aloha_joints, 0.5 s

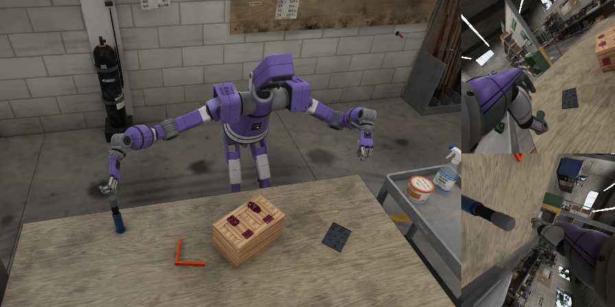R joints 23 69 49 60 70 -51 -107, 393 -834 308, 31 -86 -40, 90 40 -17, 0, tips 64 96 80, 23 81 105, 5 84 111, -13 78 106. L joints 37 56 25 113 79 -76 -13, 490 370 296, 31 -14 -94, -85 40 -34, 30, tips 16 -16 107, 16 -78 108, 6 -44 74, -10 -40 66. Torso joints 417. Base. Camera 1539 -609 1386, -73 23 -64, 27 96 3
[0.646, 0.977, 0.430, 1.966, 1.378, -1.335, -0.225, 0.31, 0.016, -0.016, 0.107, 0.016, -0.078, 0.108, 0.006, -0.044, 0.074, -0.010, -0.040, 0.066, 0.393, 1.201, 0.857, 1.053, 1.218, -0.890, -1.869, 0.00, 0.064, 0.096, 0.080, 0.023, 0.081, 0.105, 0.005, 0.084, 0.111, -0.013, 0.078, 0.106, 0.417, 0.000, 0.000, 0.000]

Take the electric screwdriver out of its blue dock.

[0.646, 0.977, 0.429, 1.967, 1.378, -1.335, -0.225, 0.31, 0.015, -0.015, 0.107, 0.016, -0.078, 0.107, 0.006, -0.044, 0.073, -0.010, -0.040, 0.066, 0.392, 1.169, 0.847, 1.052, 1.216, -0.862, -1.887, 0.00, 0.064, 0.095, 0.080, 0.022, 0.080, 0.105, 0.005, 0.084, 0.111, -0.013, 0.078, 0.106, 0.417, 0.000, 0.000, 0.000]
